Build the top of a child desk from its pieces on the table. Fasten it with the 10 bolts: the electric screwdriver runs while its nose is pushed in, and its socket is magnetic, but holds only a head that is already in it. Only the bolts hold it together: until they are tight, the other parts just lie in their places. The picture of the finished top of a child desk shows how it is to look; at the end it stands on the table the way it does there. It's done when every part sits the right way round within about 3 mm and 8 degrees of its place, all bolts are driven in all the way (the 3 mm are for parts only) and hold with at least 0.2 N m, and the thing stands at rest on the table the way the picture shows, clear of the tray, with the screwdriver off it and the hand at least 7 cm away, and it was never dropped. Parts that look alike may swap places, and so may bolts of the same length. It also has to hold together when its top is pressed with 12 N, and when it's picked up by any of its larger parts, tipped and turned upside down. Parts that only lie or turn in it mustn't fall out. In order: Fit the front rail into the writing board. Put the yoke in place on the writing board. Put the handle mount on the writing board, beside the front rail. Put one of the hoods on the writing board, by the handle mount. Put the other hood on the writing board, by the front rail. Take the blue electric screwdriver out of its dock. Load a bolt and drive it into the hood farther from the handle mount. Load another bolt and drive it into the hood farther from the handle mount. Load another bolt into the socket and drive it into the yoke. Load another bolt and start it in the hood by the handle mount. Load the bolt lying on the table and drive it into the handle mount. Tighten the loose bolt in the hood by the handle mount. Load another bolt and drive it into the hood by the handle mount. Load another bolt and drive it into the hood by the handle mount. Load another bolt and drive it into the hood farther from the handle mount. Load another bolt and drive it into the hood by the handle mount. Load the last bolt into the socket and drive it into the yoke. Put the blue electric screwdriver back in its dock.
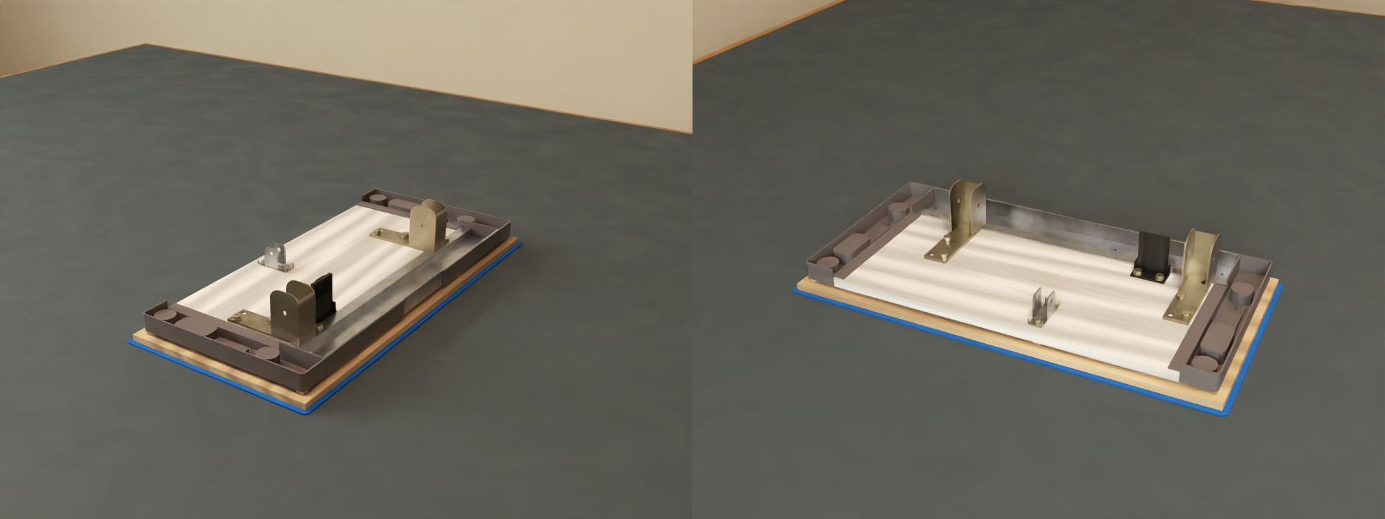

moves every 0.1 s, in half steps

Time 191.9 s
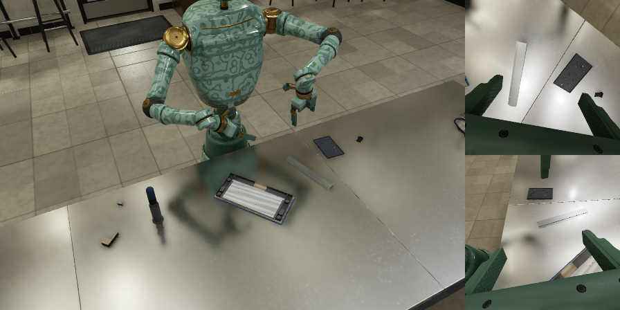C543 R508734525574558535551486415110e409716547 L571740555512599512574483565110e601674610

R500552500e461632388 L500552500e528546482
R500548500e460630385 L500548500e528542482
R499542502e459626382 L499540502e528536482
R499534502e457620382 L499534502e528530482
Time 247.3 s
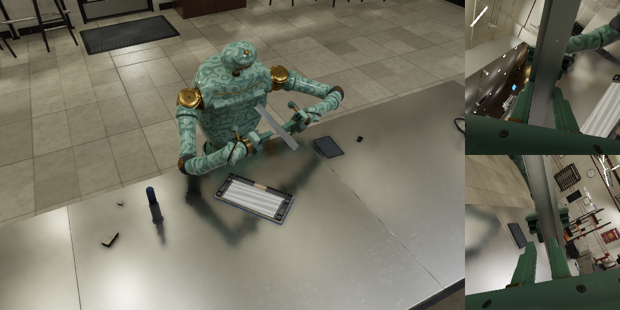C543 R532736526573515566533407484018e442772519 L543736530428486432467593517027e624756626

R514494542
R516496542
R518500539500498500500
R516500527
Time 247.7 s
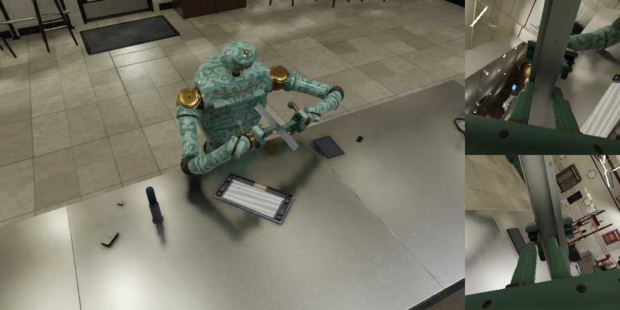C543 R536736535573515567533407485018e445775520 L543736530428486432467593517027e624756626

R513500519
R509500513
R505500509
R502500505
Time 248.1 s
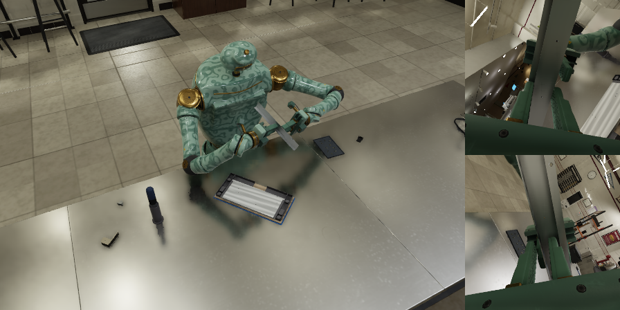C543 R538736537573515567533407485018e447775521 L543736530428486432467593517027e624756626

R501500503
hold
R500500500500500500481
hold
R499498502
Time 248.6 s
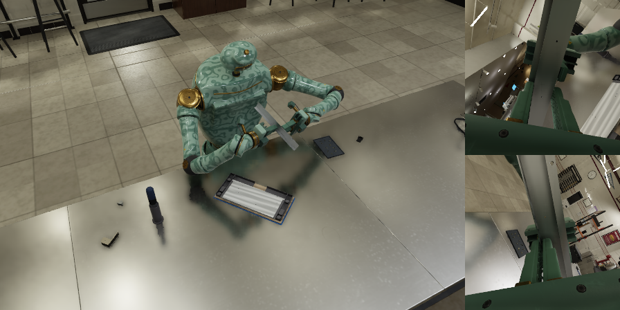C543 R538736537573515567533407485004e447775521 L543736530428486432467593517027e624755626

hold
hold
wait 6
R499498502501500498500
hold
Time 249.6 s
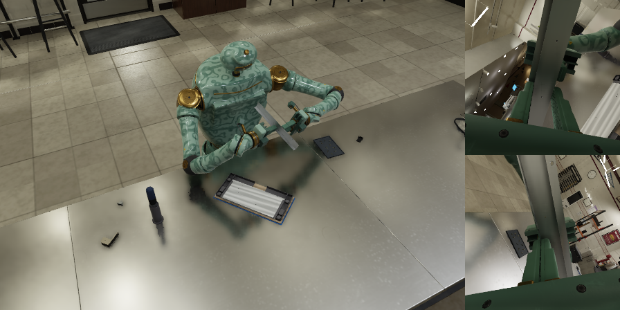C543 R538736537573514567533407484000e447776521 L543736530428486432466593517027e624756626

hold
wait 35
L499500502500500500516
hold
hold
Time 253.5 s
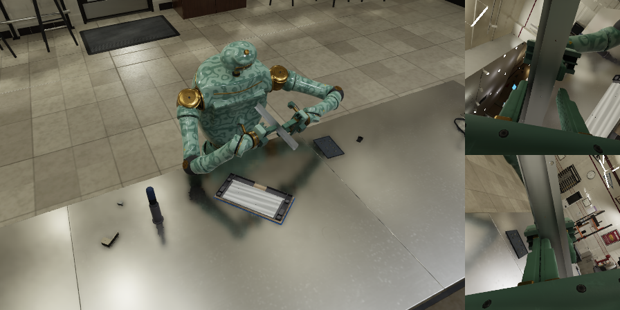C543 R538736537573514567533407484000e447776521 L543736530428486432466593517043e624756626

hold
L501498503
L506498505
L512500512
L521504521499500497500e502518529
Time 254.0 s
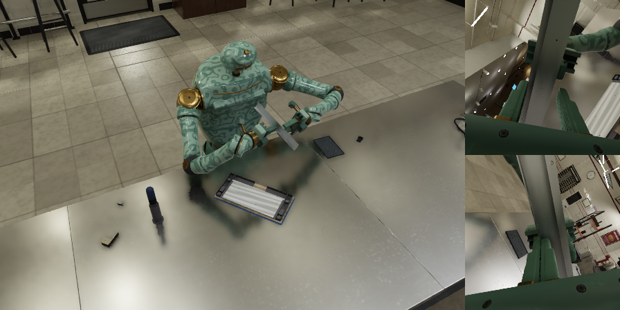C543 R538736537573514567533407484000e447776521 L544736531428486432466593517043e624756628

L531508528500500491500
R496498498 L544518529502502477500
R490496493 L553524533500504461500
R484498486501502503500 L562538533499508445500
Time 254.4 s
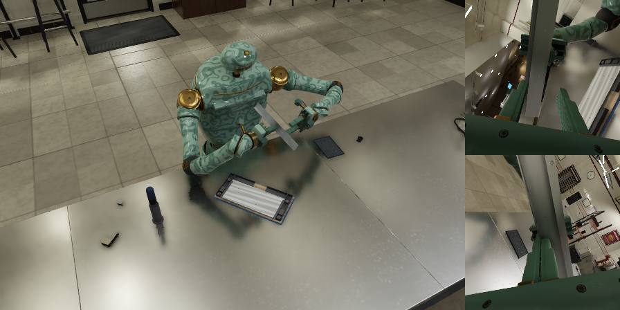C543 R537736537573514567533407484000e446776520 L552739537426496432479596517043e626754639

R482502481504506506500 L569546532499512434500
R484510477506514511500 L575548532500518428500
R488518479509524519500 L576548535500522428500
R492528479514534528500 L577550537502528428500
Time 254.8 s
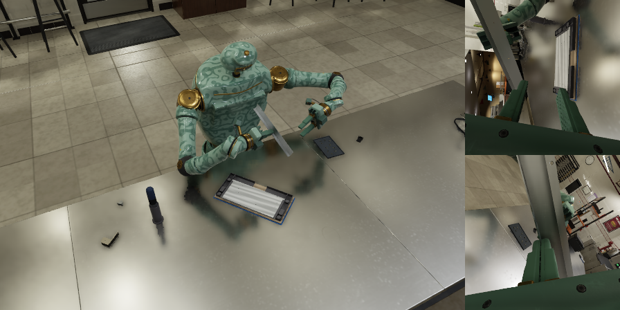C543 R534738532578518559539411476000e439775520 L569750545428537442535592515043e626746646

R497534479516540532500 L579550538506534430503
R498538479517542534500 L581550539507540433500
R498540479519542535500 L578544540508544438500
R496542480517542534500 L574538536510542445495
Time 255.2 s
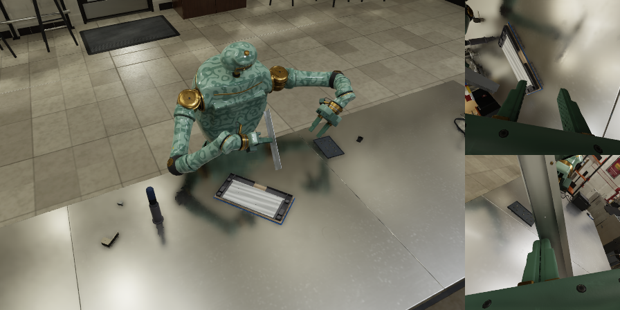C543 R534747527587533537548428451000e429772519 L586761554441572463577564501046e627743643

R493542481517542536500 L562532528509536456500
R491542481518544537500 L544522520509528471500
R490540482518544537500 L525512512506518483500
R490538482517544534500 L508506506
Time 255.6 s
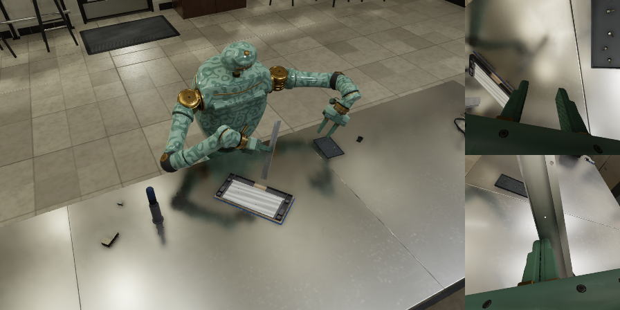C543 R532756522583553514545449427000e424764516 L597766558453585478588545486041e627743639

R490538482519544535500 L501500503502502496500
R488538483518542537500
R488540483518542537500
R488540483518544537500
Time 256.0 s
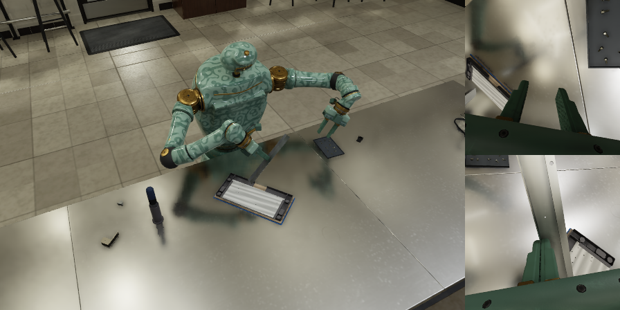C543 R530766518568573498528471409000e426755513 L597766558454586479589544486041e627742638

R488538483518544537500
R489536486517542534500
R488538488517544534500
R486538487518544537500
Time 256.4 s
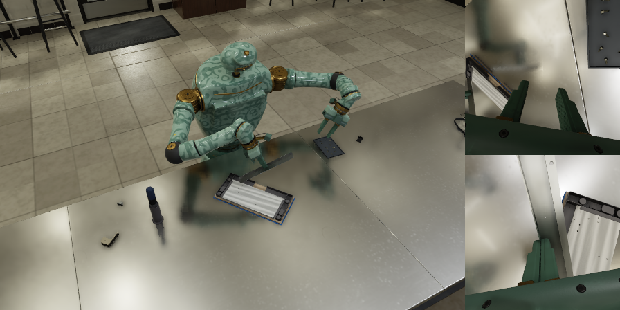C543 R527775514544589490501488401000e434745510 L597766558454586479589544486041e627742638

R484538486518542537500
R483536488518544537500
R486532492517542534500
R487528494515538531500e545480503
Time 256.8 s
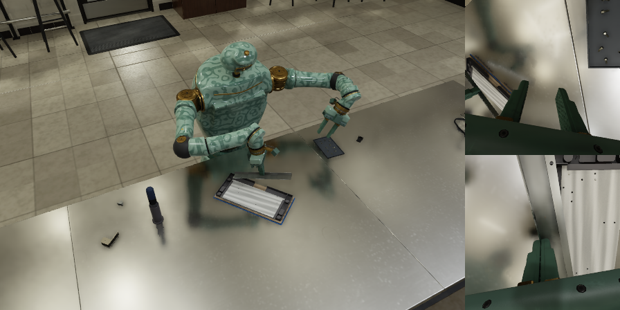C543 R524783511515599494471498404000e444737510 L597766558454586479589544486041e627742638

R488524497513530526500
R492516499510520518500
R496508498505512509500
hold
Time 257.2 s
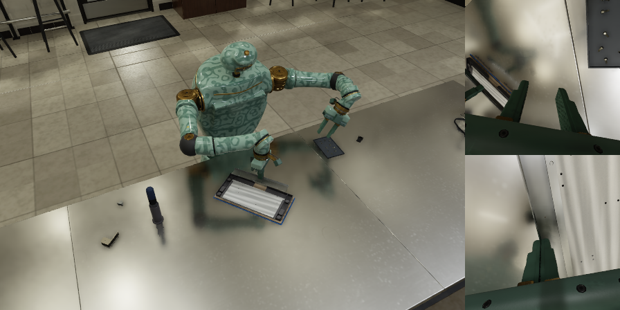C543 R522787510500600500455500411000e449735510 L597766558454586479589544486041e627742638

hold
R499498502500500500500
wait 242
R497506501
R497518501501500503500
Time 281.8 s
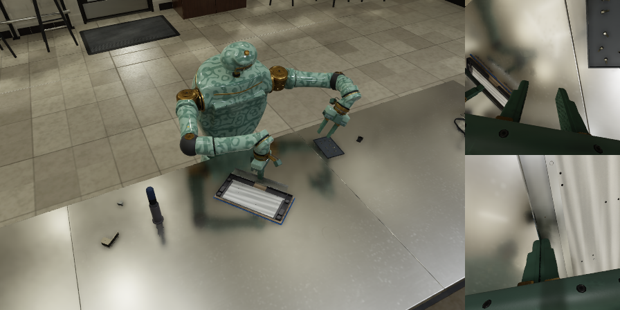C543 R522788510500600500454500411000e449736510 L597766559454586479589544486041e627742638

R498528499503500503500
R498532499503500503500
R498526499
R499516502
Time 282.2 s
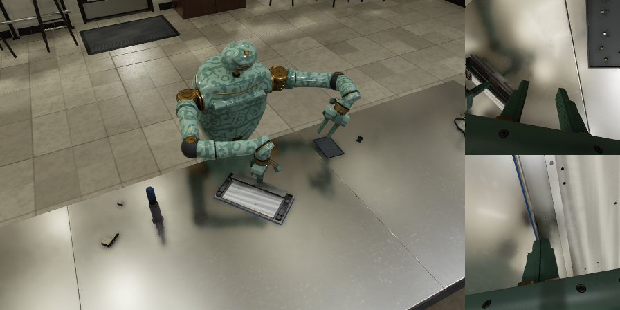C543 R522794510497600502454500411000e450739511 L597766558454586479589544486041e627742638

R499510502
R500508500
R503504499
R504500500
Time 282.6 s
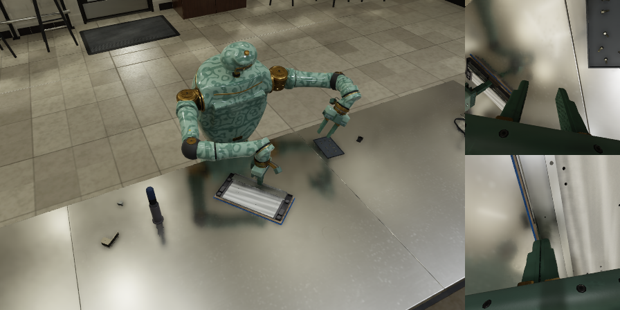C543 R522796510498600502454500411000e451741511 L597766558454586479589544486041e627742638

R503498499
R501500498499500497500
R501502498
R501502498497500497500
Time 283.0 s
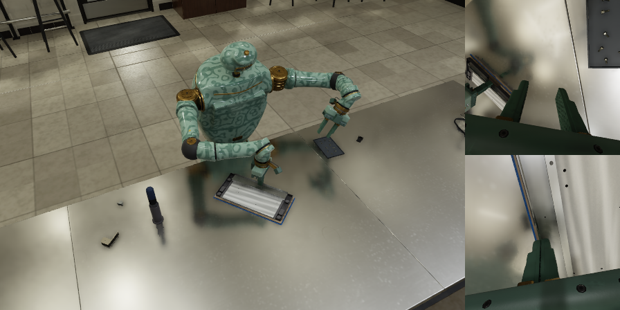C543 R522797510498600502454501411000e451741511 L597766559454586479589544486041e627742638

R502500501 L500500500
R503498503
R502498505
R503498508
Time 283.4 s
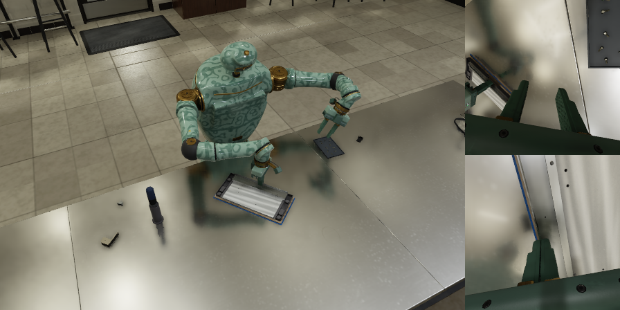C543 R523797510499600501454500411000e450741511 L597766558454586479589544486041e627742638

R502500505
R501502507
R501504507
R501506507
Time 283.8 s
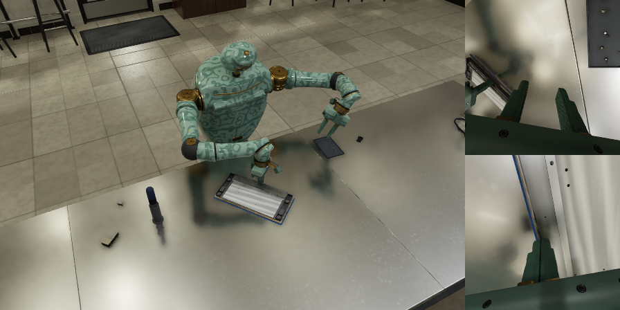C543 R523797510499600500454500411000e450742511 L597766558454586479589544486041e627742638

R502508505
R500508504
R498508504
R499506502
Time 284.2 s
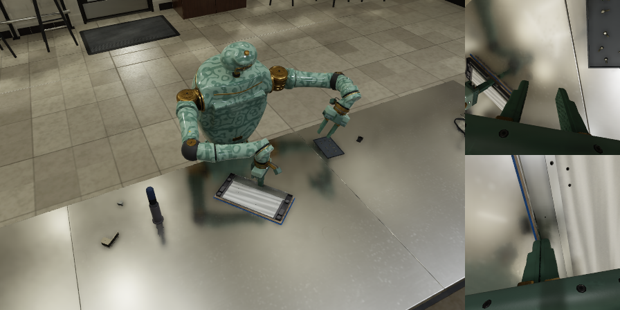C543 R522799510500600500454500411000e450743511 L597766558454586479589544486041e627742638

hold
hold
hold
R499500502
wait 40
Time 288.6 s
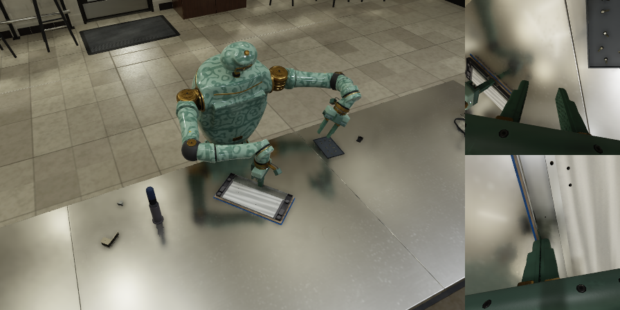C543 R522799510499600501454500411000e450743511 L597766558454586479589544486041e627742638

R499500502501500498514
R499500502501500498510
hold
hold
R500496500
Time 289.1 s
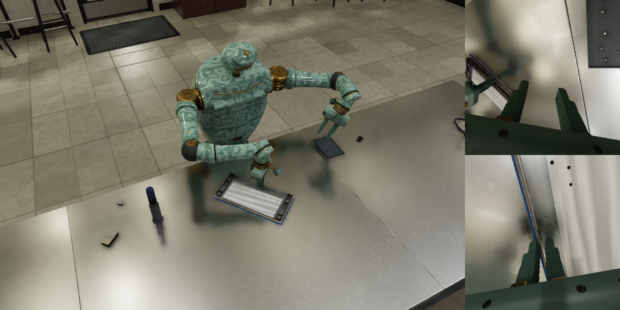C543 R522800510500600501454501411010e450743511 L597766558454586479589544486041e627742638

R500492500
R498486499498500499500
R487478499498502499500
R472474498498506499500
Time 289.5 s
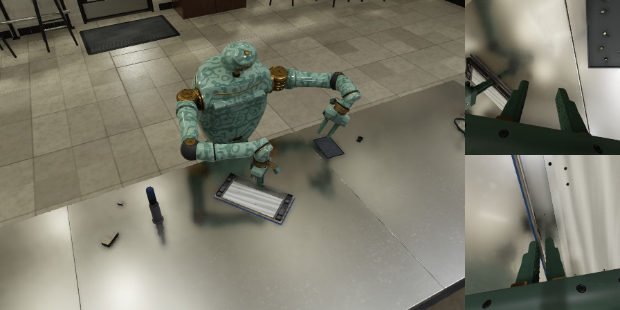C543 R521797510500600500454500411010e449741510 L597766558454586479589544486041e627742638

R452474495498512499500
R433476492498516499500
R416484490496522500500
R406490488496526500504
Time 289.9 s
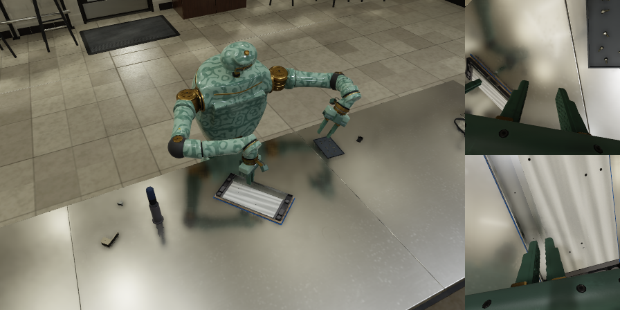C543 R508792508501600498443499418010e435737510 L597766558454586479589544486041e627742638

R398492487496526498500
R398492487496526498511
R399492485496526500500
R400492483496526500515
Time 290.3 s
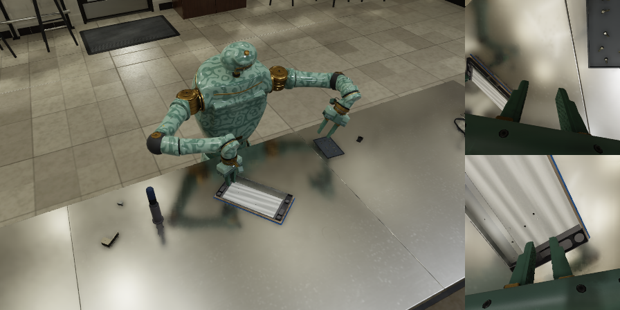C543 R486790505502600494428497431021e413735514 L597766558454586479589544486041e627742638

R401494486496526500500
R398494487496526498507
R397492486496526498500
R396492488496526500500
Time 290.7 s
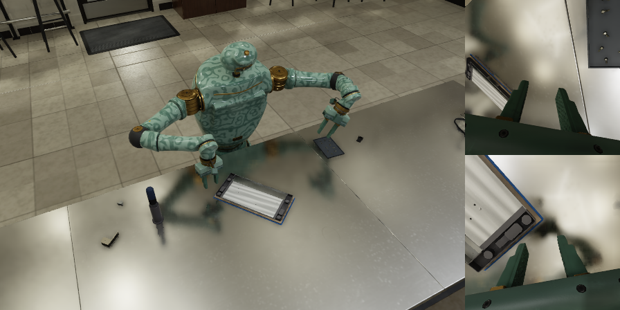C543 R464789502502599490416496446043e393735525 L597766558454586479589544486041e627742638

R398494488494526499500
R398496488494526499500
R398494488496526500500
R398492488496526500500
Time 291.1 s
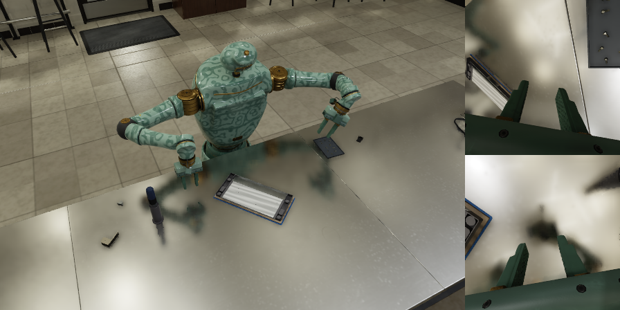C543 R442788499501599486407496463043e377736540 L597766558454586479589544486041e627742638

R398490487496526498500
R397492486496526498500
R397494484496526500500
R396494481494526499500
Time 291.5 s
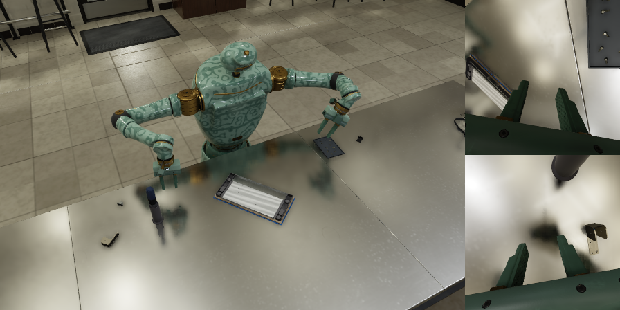C543 R422786497500599483402496480043e368736556 L597766558454586479589544486041e627742638

R399494485494526499500
R400494487496526500500
R399492489496526500500e486508544
R399492489494526499500
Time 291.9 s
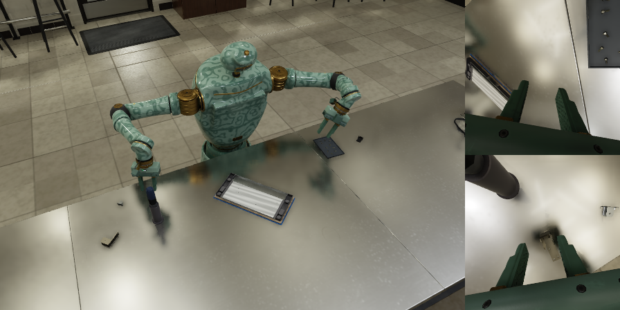C543 R397785493496598480400497502043e364737568 L597766558454586479589544486041e627742638

R399492489494526499500
R402494488496526498500
R409494487496524498500e497506516
R426494488496518500500
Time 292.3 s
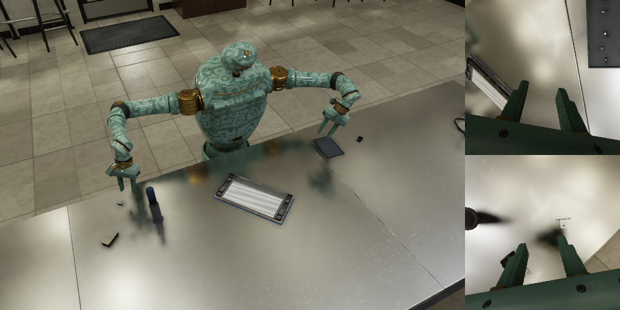C543 R376784491494597477402499521043e362737573 L597766558454586479589544486041e627743638

R449494492496514500500
R469496497497508501500
R485498500
hold
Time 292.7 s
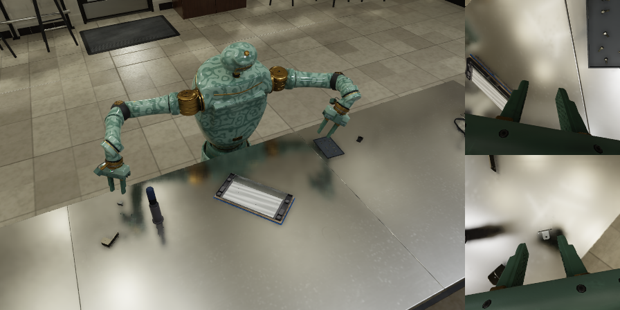C543 R368783489493597476404500528043e362738574 L597766558454586479589544486041e627743638

hold
hold
hold
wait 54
R500500500
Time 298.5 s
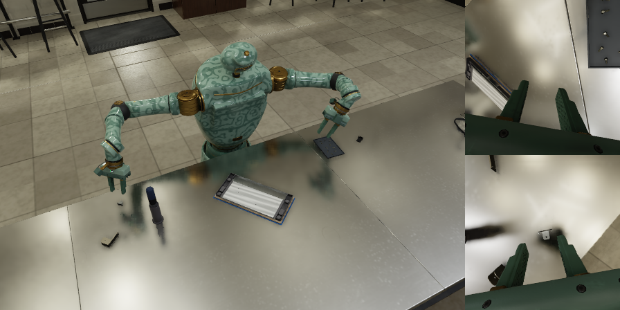C543 R368783489492597476404499528043e362738574 L597766558454586479589544486041e627743638

R499510502
R497524501500500500497
R496538500500502500507
R494548499500502500507e500510500
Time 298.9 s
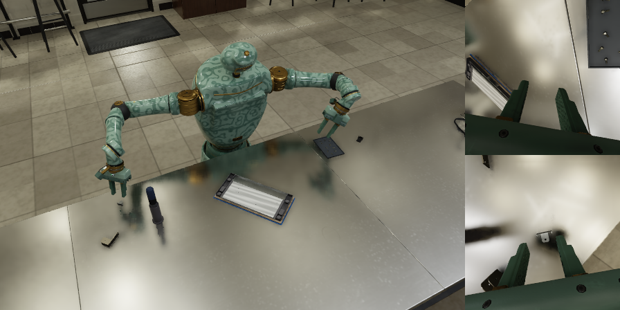C543 R367788489492597476404499528040e362738574 L597766558454586479589544486041e627743638

R494550499
R496546500
R499538502
R499528502
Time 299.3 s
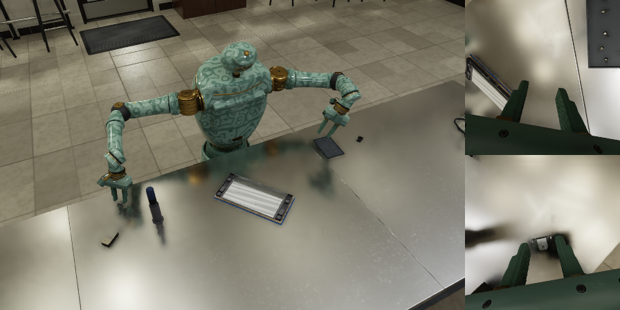C543 R367799489492597476404499529037e362739574 L597766558454586479589544486041e627743638

R499518502
R499510502
R502504501
hold
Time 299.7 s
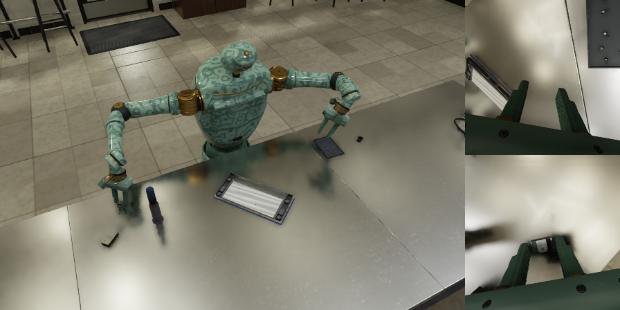C543 R367802489492597476404499529037e362739574 L597766558454586479589544486041e627743638

R500500500
R499500502500500500489
hold
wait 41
R500498500
